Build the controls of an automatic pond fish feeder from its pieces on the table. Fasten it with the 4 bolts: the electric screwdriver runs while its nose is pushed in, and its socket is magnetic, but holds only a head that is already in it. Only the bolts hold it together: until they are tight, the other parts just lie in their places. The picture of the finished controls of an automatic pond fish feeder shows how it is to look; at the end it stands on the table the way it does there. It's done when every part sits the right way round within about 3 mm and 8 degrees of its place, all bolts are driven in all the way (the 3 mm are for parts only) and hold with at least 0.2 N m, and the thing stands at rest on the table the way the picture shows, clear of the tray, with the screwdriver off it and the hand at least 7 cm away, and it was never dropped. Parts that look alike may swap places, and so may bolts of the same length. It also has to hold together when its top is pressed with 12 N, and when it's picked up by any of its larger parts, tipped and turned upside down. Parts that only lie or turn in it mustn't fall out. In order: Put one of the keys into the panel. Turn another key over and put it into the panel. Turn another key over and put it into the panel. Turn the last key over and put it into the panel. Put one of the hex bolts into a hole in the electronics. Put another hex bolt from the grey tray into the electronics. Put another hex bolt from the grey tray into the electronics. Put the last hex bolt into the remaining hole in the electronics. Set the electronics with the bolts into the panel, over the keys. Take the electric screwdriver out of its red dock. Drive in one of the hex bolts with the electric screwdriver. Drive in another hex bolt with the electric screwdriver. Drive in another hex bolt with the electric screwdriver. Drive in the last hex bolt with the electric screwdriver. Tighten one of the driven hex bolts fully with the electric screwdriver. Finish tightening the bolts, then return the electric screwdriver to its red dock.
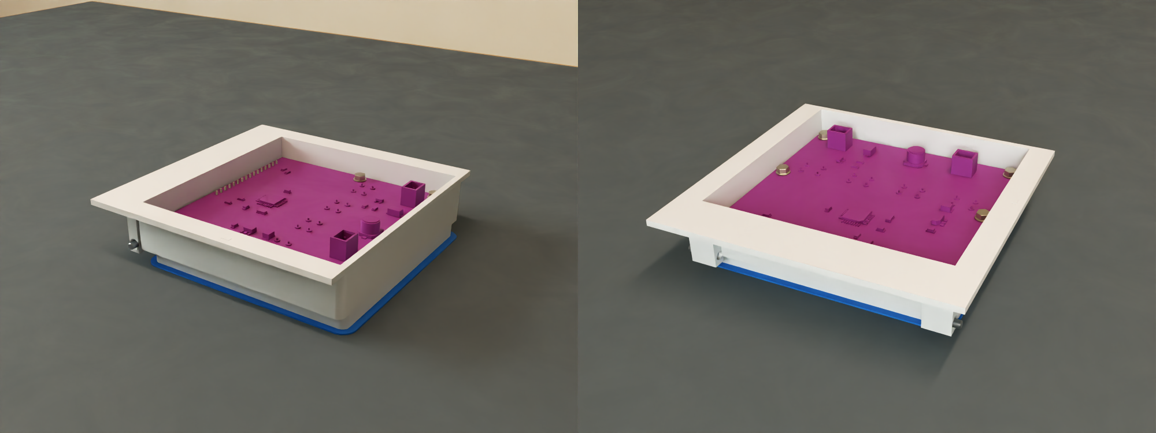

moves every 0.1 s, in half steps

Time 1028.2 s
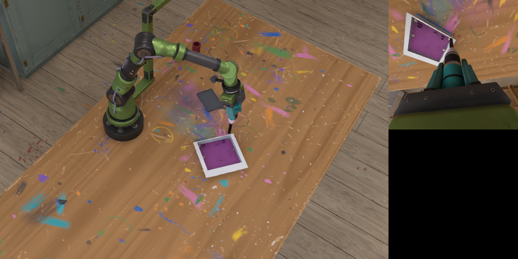C554 R561866537521597487553499585041e475786543

R488496561498500500500
R492498553
R495498536
R499498518
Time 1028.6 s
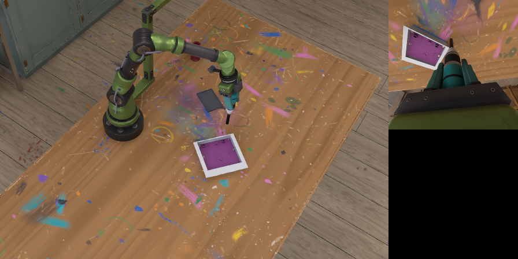C554 R559866548522597486553500585041e474786546

R498498508
hold
hold
hold
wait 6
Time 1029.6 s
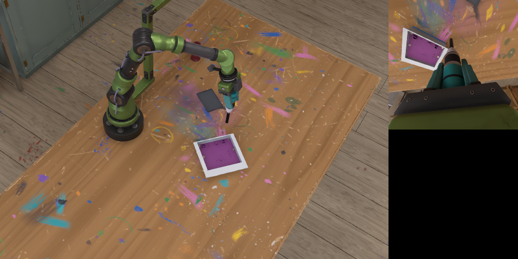C554 R559866549522597487553500585041e473786547

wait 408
R500498498
R502498490
R502498478500498500500
R506498458
R511498443500498500500
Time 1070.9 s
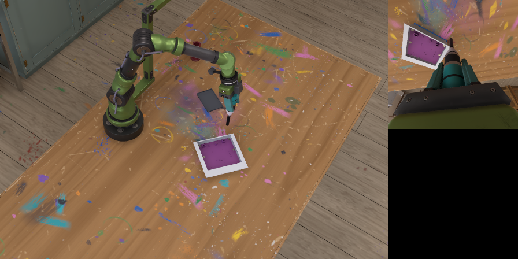C554 R560866544522597487552500585041e474786545

R509500441502498500500e507506473
R508506449502498500500
R504514468
R502516488
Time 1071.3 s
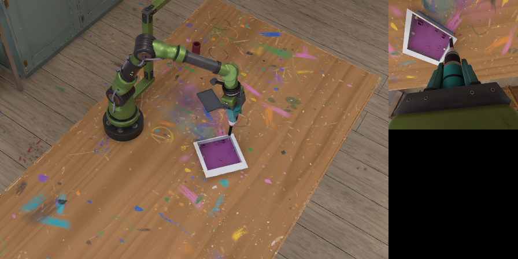C554 R562867534521597488551499586041e476787541

R500512498
hold
hold
R500498500
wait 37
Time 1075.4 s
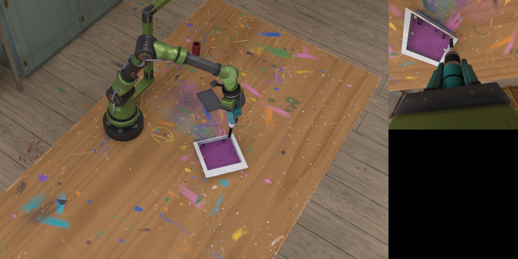C554 R562869533521597488551499586041e476787540

R500502500
R500510500
R500514500
R500514500
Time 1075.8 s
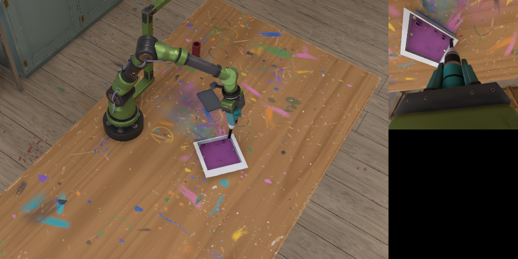C554 R562872533521597488551499586041e477788540

R500510500
R500504500
R502500500
hold
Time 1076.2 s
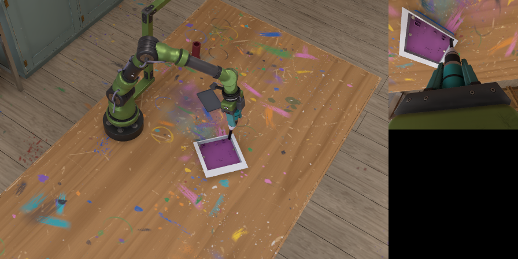C554 R562873533521597488551500586041e478788540

hold
hold
R500500500
hold
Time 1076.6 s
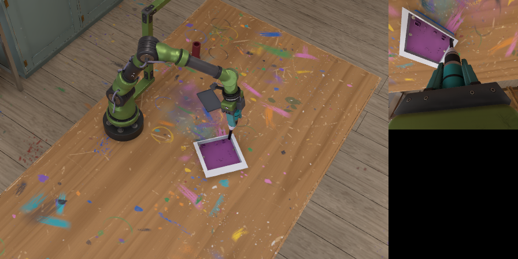C554 R562873533521597488551500586041e478788540

R500500500
R500502500
hold
hold
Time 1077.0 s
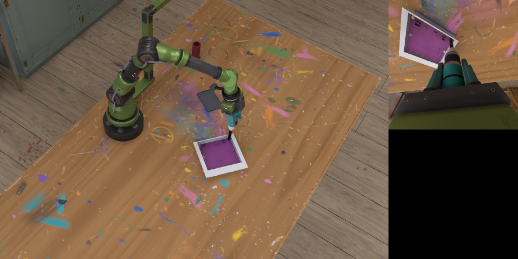C554 R562874533521597488551500586041e478788540

hold
hold
hold
hold
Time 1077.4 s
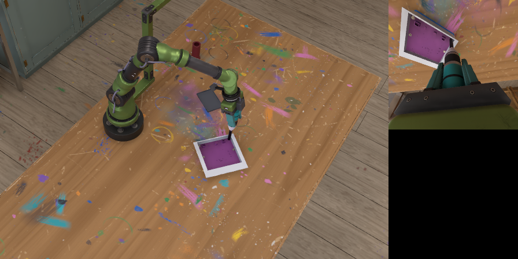C554 R562874533521597488551500586041e478788540

hold
hold
hold
hold
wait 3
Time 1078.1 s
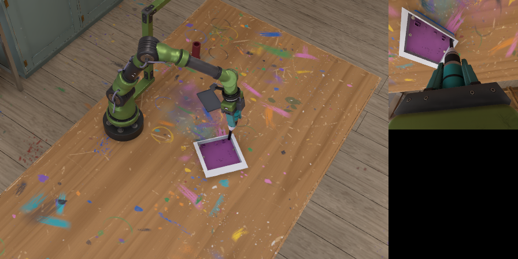C554 R562874533521597488551500586041e478788540

hold
hold
hold
R500498500500508498500
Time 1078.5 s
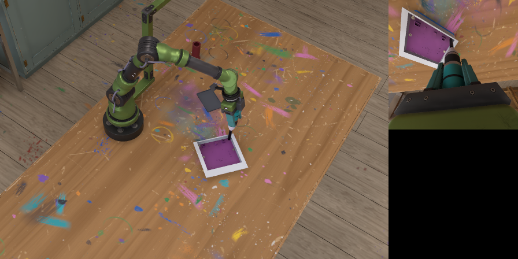C554 R562874533521597488551500586041e478788540

R500498498500518498500
R500498498500530500500
R498498498500542500500
R496498497500548498500
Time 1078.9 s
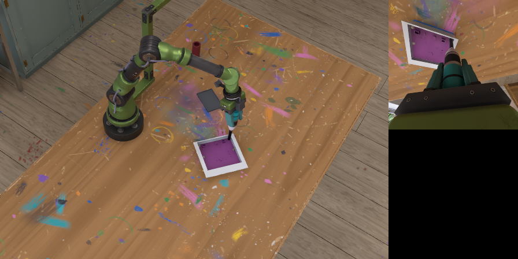C554 R562874533517597483572500570041e480788541

R497498495500552498500
R496498497500552498500
R496498497500552500500
R498498500500550500500
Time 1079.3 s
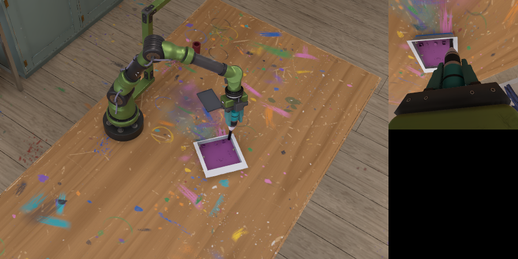C554 R561874532509597478593500537041e482789543

R496498499500546498500
R498498500498534498500
R500496500500522500500
R500496500500510500500
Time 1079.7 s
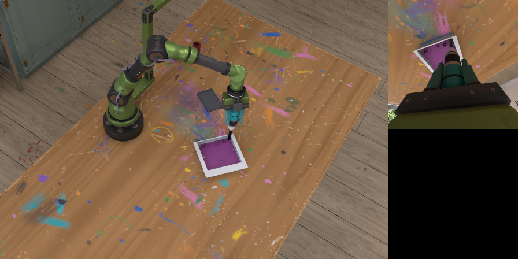C554 R560874532504597476599500515041e485791544

hold
hold
hold
hold
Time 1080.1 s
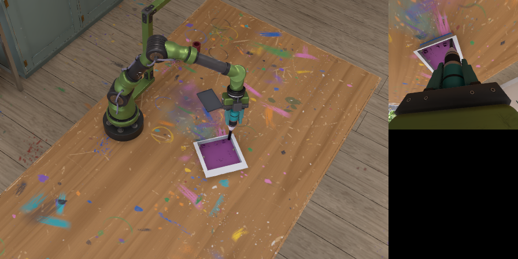C554 R560874532504597476599499515041e485791544

hold
hold
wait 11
R500492500
R500484500
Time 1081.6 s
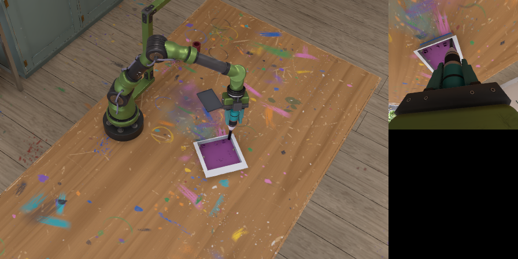C554 R560873532504597476599499515041e485791544

R500474500
R500470498
R494470491500488500500
R477476479500470500500
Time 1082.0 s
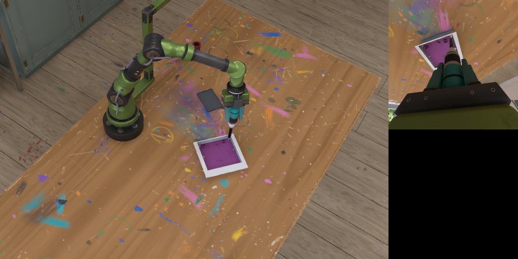C554 R559867531506597476598499522040e482789545

R463486470500456500500
R458492465500448500500
R456496463500444500500
R457496461500442500500
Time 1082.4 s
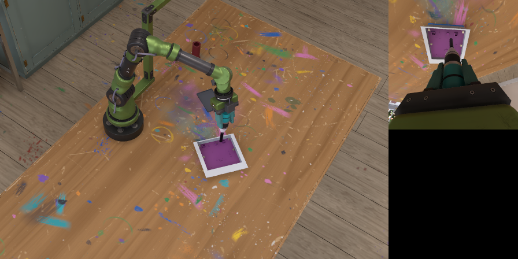C554 R550866523515597480582499558040e470785544

R455496461498442502500
R455496461498444502500
R456498463500444500500
R458498463500446500500
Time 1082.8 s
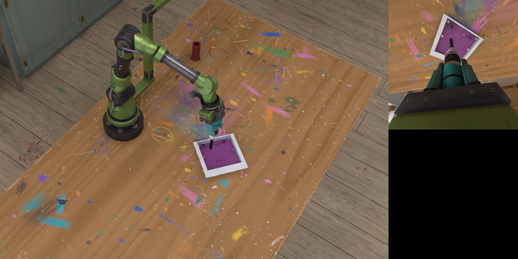C554 R541866515522597488551499586040e461782546

R465504469498454502500
R476512479500468502500
R486514489500482502500
R495508495500492500500
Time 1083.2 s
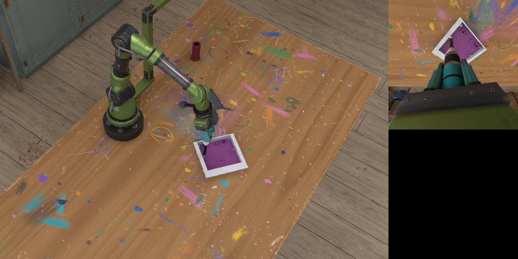C554 R536868511523597492532500595040e458782547

R498504500
hold
hold
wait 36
R500502500
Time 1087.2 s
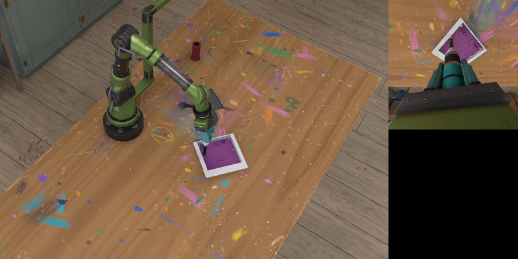C554 R536869511523597493532500595040e458782546

R500508502
R500514502
R500514500
R500510500
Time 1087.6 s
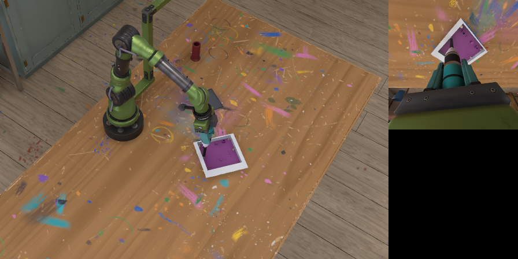C554 R536872511523597493532500595040e459782546

R498504500
R498500500
hold
R500500498
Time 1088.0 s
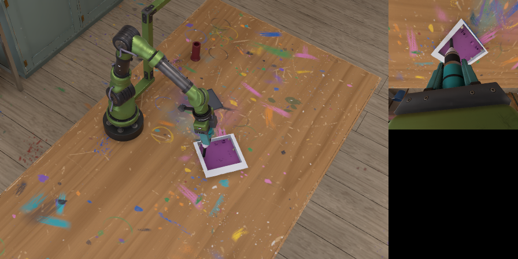C554 R536873511523597493532500595040e460782545

hold
R500500500
R498500500
R498502500
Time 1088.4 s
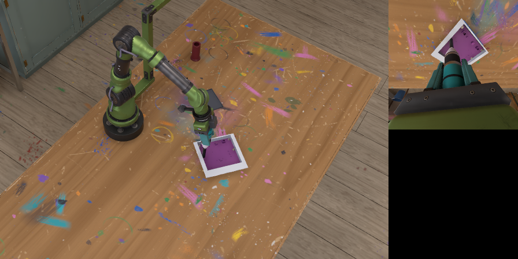C554 R536873510524597493531500595040e460782545

hold
R500500500
hold
hold
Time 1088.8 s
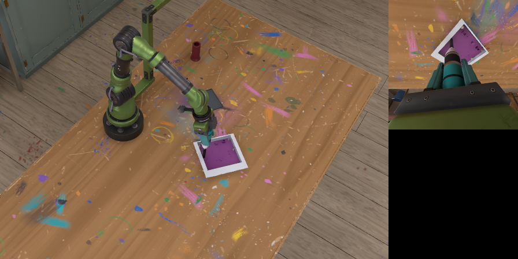C554 R536874510524597493532499595040e460782545

hold
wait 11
R500498500500502500500
R498498500500510500500
R498498500500520500500
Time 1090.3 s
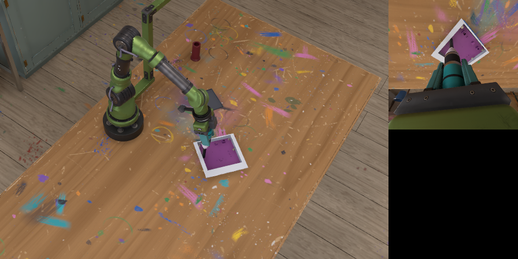C554 R536874510523597492533500594040e460782545

R498498498500532500500
R498498498500536502500
R498498498500528500500
R498498498500518500500
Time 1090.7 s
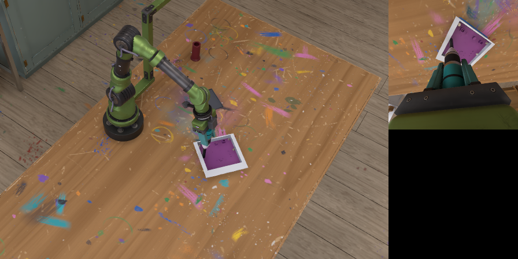C554 R535874510521597487555500584040e460782546

hold
hold
hold
R500498500500502500500
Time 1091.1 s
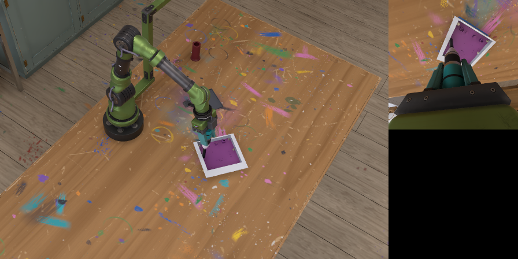C554 R535874510521597486558500582040e460782546

hold
hold
hold
hold
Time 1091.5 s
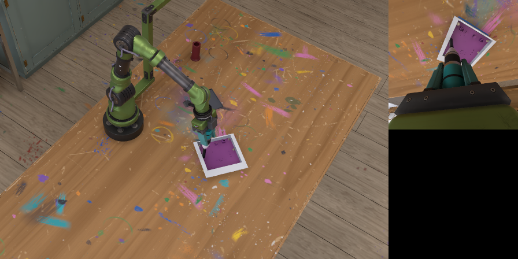C554 R535874510520597486558500581040e460782546

hold
hold
hold
hold
